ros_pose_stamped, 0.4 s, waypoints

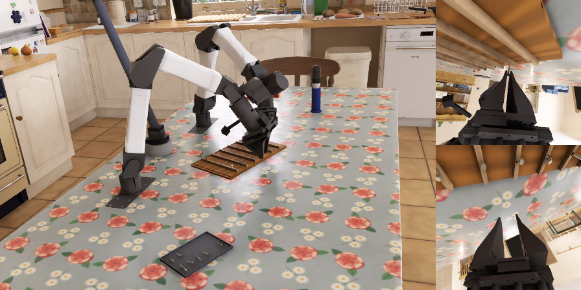R 418 -78 823, 53 12 -84, 16 96 24, 30. L 394 67 804, 18 -69 -70, 96 27 -2, 6. Camera 767 -1321 1389, -34 86 -38, 94 34 -7
right_pose: {position: {x: 0.4180, y: -0.0784, z: 0.8229}, orientation: {x: 0.112, y: 0.953, z: 0.092, w: 0.266}}
right_gripper: {position: 0.0297}
left_pose: {position: {x: 0.3942, y: 0.0675, z: 0.8036}, orientation: {x: 0.556, y: 0.736, z: -0.240, w: 0.302}}
left_gripper: {position: 0.0062}

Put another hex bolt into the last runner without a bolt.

right_pose: {position: {x: 0.4538, y: -0.1594, z: 0.8219}, orientation: {x: 0.135, y: 0.961, z: 0.039, w: 0.236}}
left_pose: {position: {x: 0.3941, y: 0.0663, z: 0.8013}, orientation: {x: 0.556, y: 0.736, z: -0.240, w: 0.302}}
left_gripper: {position: 0.0040}
